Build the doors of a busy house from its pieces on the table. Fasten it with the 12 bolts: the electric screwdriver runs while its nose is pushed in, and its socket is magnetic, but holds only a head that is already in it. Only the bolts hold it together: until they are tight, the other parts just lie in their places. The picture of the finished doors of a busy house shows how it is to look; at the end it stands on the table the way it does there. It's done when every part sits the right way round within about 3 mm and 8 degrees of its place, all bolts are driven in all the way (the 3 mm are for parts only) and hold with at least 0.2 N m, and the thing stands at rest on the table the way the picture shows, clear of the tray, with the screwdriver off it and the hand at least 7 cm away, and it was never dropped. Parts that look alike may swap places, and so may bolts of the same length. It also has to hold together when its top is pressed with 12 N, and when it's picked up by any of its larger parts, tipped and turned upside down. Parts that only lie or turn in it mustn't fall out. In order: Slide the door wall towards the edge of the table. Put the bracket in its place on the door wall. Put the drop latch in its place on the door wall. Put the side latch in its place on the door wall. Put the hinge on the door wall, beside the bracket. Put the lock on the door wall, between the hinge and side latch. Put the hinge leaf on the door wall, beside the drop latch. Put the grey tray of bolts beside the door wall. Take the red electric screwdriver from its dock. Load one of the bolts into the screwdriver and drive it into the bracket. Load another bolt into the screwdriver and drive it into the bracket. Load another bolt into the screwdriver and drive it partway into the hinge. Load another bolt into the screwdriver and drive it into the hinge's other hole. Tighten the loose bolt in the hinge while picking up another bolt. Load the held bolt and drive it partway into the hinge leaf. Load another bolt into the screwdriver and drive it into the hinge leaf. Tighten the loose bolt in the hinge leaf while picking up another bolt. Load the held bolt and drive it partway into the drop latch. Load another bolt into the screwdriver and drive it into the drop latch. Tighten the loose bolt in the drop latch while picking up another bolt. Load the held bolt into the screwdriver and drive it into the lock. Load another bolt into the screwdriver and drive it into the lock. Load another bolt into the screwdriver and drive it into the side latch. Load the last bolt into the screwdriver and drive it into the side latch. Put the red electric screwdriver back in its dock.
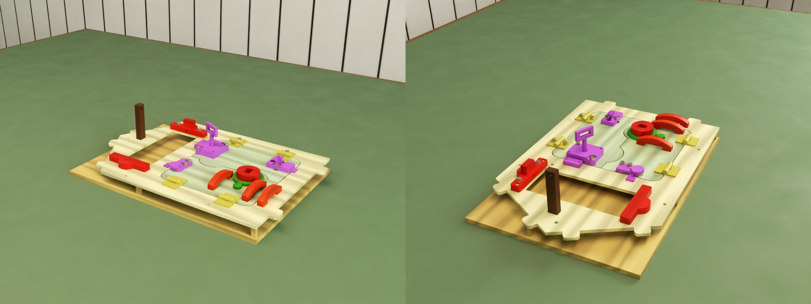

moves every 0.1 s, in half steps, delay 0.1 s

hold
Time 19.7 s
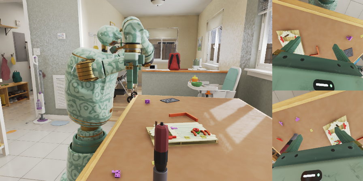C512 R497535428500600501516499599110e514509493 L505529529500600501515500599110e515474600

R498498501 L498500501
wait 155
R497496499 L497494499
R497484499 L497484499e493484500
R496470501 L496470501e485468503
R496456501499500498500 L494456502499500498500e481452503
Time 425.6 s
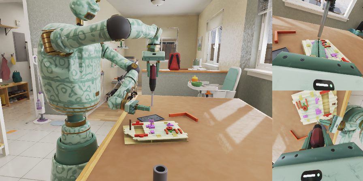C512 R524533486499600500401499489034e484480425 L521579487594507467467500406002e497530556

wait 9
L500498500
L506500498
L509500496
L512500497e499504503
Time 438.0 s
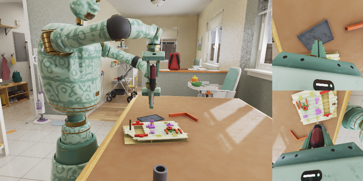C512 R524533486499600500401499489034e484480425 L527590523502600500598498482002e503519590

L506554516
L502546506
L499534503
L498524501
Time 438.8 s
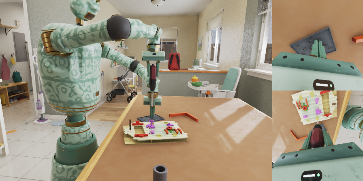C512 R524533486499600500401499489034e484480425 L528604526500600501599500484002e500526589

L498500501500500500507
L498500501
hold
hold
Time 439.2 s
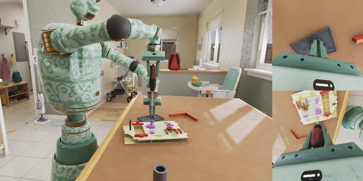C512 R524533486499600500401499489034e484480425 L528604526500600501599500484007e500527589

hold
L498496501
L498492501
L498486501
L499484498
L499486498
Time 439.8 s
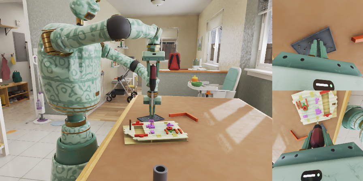C512 R524533486499600500401499489034e484480425 L528602526500600501599500484007e500526589

hold
L499496503
hold
hold
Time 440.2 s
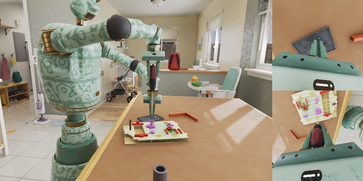C512 R524533486499600500401499489034e484480425 L528601526500600501599500484007e501525589

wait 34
L499502498
L499506496498498501500
L499508496498496501500
L499508498
L499508498499496498500
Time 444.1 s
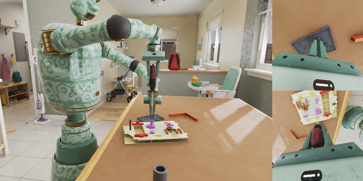C512 R524533486499600500401499489034e484480425 L528602525499600500599501486007e500526589

L499508498
L498508501500500500500
L498508501
L500508500
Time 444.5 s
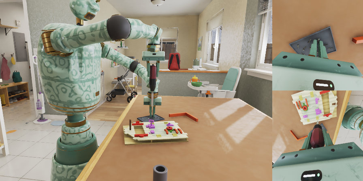C512 R524533486499600500401499489034e484480425 L528604525500600500599500487007e500527589

L500508500
L498498501
hold
hold
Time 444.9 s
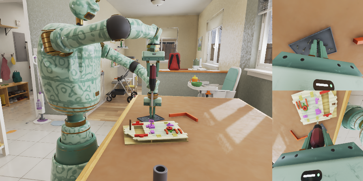C512 R524532486499600500401499489034e484480425 L528605525500600500599500487007e500527588

hold
hold
L499500498
L499500498500500500492
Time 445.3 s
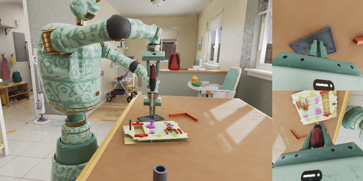C512 R524532486499600500401499489034e484480425 L528605525500600500599500487007e500527588

hold
hold
hold
hold
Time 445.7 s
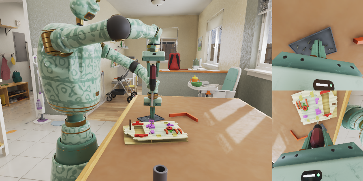C512 R524533486499600500401499489034e484480425 L528605525500600500599500487001e500527588

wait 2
L498500501
hold
L498496501
L500492500
L500478500
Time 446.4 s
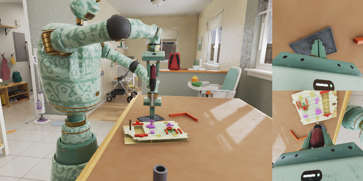C512 R524533486499600500401499490034e484480425 L528605525500600500599500487002e500527588

L498462501
L498460501
L500470500
L497484499
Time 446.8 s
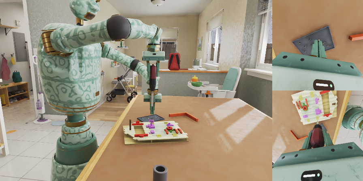C512 R524532486499600500401499489034e484480425 L528598525500600500599500487002e501524590

hold
hold
hold
L500498500
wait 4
L499496498
R497492499 L496484493
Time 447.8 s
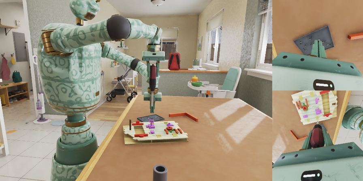C512 R524533486499600500401499489034e484480425 L528597525500600500599500487002e501523590

R497490499 L492466488
L486444478499504496500
L483436471499512491500
R498500501497498499500 L482446466497526481500
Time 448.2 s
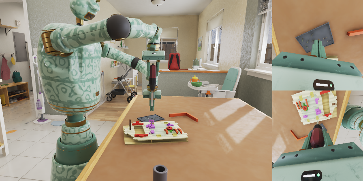C512 R524532486499600500401499489034e484479425 L527590523501600500599499486002e503520590

R497502499 L487462466495540467500
R498500501500500500500 L488480465494550456500
L492490462499558448500
L492494462503560443500
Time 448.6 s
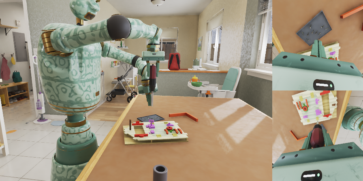C512 R524532486499600499401499489034e484480426 L524582516521597494590478462002e503518590

L493492461508558440500
L492490462512554439500
L489488462518552437500
L490488463524548436500
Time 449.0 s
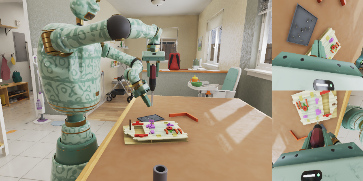C512 R524532486499600500401499489034e484480426 L522581508555582482551451429002e502522588

L490488463528542433500
L487490463529538432500
L484488462534534432500e492522438
L484486465537528429500
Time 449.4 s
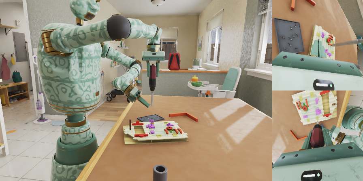C512 R524532486499600500401499489034e484480426 L520579499582550472496457410002e501528576

L483486468538522431500
L483494468534514439500
L490502468529510449500
L504512471519506468500e487508451
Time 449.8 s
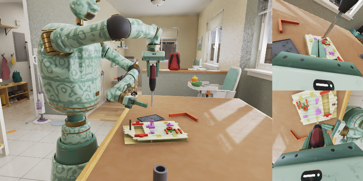C512 R524532486499600500401499489034e484480426 L517577493593519468471486405002e498532566

L516514477510502483500
L520508484
L516504492
L509500496
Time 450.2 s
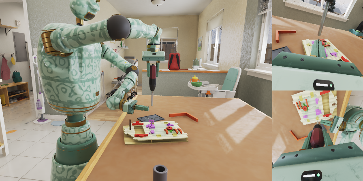C512 R524532486499600500401499489034e484480426 L520579488594507467467500405002e495534558

hold
hold
hold
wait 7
L504500499
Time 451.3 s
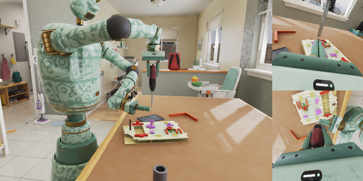C512 R524532486499600500401499489034e484480426 L521579487594507467467500405002e496533558

L511500498
L512500497
L509500496
L505496497
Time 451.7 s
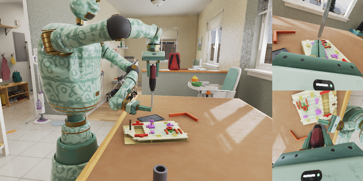C512 R524532486499600500401499489034e484480426 L523579487594507467467500405002e496532557

L502492499
L498490501
L498490501
L497490499
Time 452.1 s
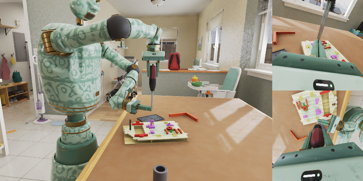C512 R524532486499600500401499489034e484480426 L523578487594508467467500406002e497531557

R497498499 L497488499
L497486499
L498484501
L498486501
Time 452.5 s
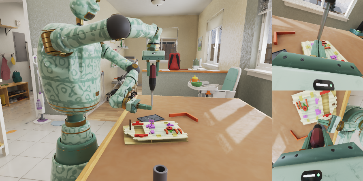C512 R524532486499600500401499489034e484479426 L523577486594508467467500405002e497531558

L500488500
hold
hold
hold
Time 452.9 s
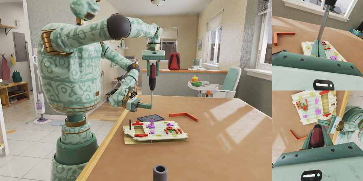C512 R524532486499600500401499489034e484479426 L523576487594508467467500405001e498530558

L497494499
hold
hold
hold
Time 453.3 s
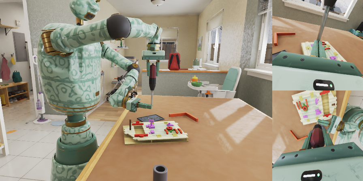C512 R524532486499600499401499489034e484479426 L523576486594508467467500406002e498530558

hold
hold
hold
hold
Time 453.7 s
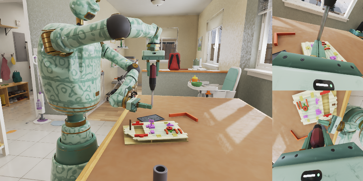C512 R524531486500600499401500489034e484479426 L523576486594508467467500406000e498530558

L500498500
hold
hold
hold
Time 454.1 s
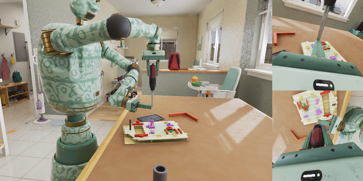C512 R524532486500600499401500489034e484479426 L523576486594508467467500406000e497530558

hold
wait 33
L500496500499500498516
hold
hold
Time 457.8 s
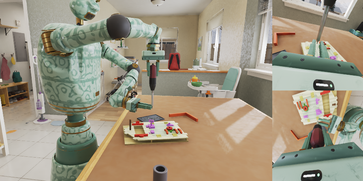C512 R524532486500600499401500489034e484479425 L523575486594507467467500406016e497530558

hold
L497500502
R498492501
R500488500 L492498503
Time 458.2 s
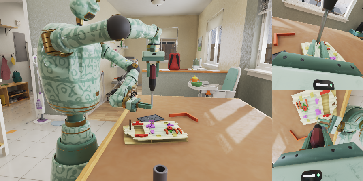C512 R524532486499600500401499489034e484480425 L523575486594507467467500406016e497530558

R500484500 L487498509
R499486498 L479496519
R502506496 L480498535495500503500e505504528
R504534492 L485502549488498511500
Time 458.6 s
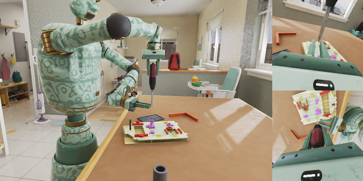C512 R524531486500600500401500489034e484479425 L520575490594508467467498406016e498531562

R503558491 L496506548472494523500
R501568490 L505506540455490537500
R500568493 L510508529440486547500e503496555
R501560497 L511508524433480555500
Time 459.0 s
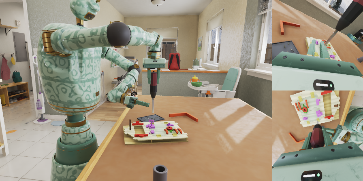C512 R525545484499600500401499489034e484488424 L520576499593522469478464409016e499531574

R501546502 L513510520432474557500
R498530504 L513510520432468557500e496502551
R497514502499500498500 L513508520434464556500
L511510519437460557500
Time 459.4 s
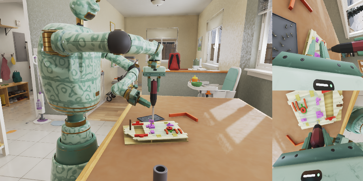C512 R525553484500600499401500489034e484493424 L523578503585545472520424438016e498532584

L512510521439454556500e485512539
L512510521442450553493
L513508520446446553500
L512508518449442553500
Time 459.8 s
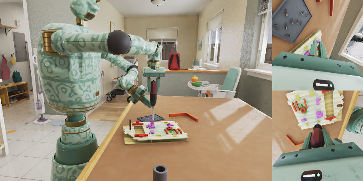C512 R525553484500600499401500489034e484493424 L526581507572566477565425487008e494535591

L511506519452436551500e487516509
L509506521456434549500
L509506521460430548500
L509506521465426548500
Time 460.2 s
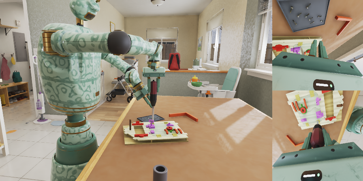C512 R525553484500600499401500489034e484493424 L528582511556581482580452536008e492538593

L507504522470424544500e497506488
L507504522474422544500
L510504522479418541500
L510504522483416540500
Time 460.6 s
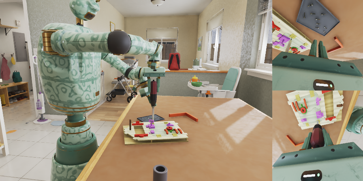C512 R525553484500600499401500489034e484493424 L531583516532594490549492587008e491540590

L511502519488416539500
L509502521492414539500
L510508522498418533500
L513516523502426528500
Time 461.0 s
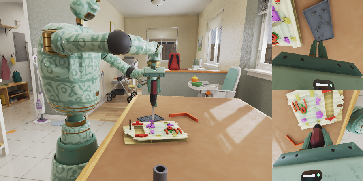C512 R525553484500600499401500489034e484493424 L533585520509600497491503600008e493538585

L514532522502446521500
L516550520502468513500
L513558515502484506500
L506558508
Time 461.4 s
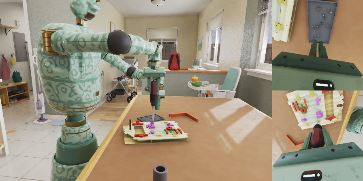C512 R525553484500600499401500489034e484493424 L536594524498600500463499593008e493539582

L501546504
L498532501
L500516500
L500506500
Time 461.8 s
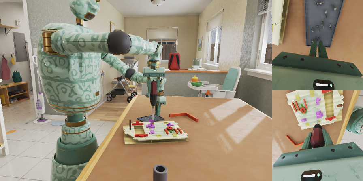C512 R525553484500600499401500489034e484493424 L537602525498600500463499593008e492541580

hold
hold
hold
hold
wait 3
